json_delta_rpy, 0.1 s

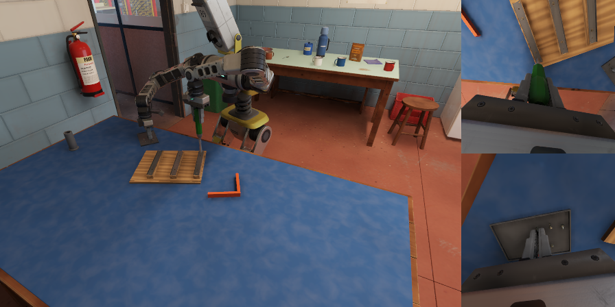R 405 -265 15, 0 1 -100, 31 95 0, 5. L 321 82 209, 0 0 -100, 17 -99 0, 28. Base. Camera 977 959 734, -59 -60 -55, -71 70 -1

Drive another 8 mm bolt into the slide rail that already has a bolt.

{"right": {"position": {"x": -0.7, "y": 0.3, "z": 0.0}, "grip": 0.00}, "left": {"position": {"x": 1.0, "y": -1.3, "z": 0.2}, "grip": 0.00}}
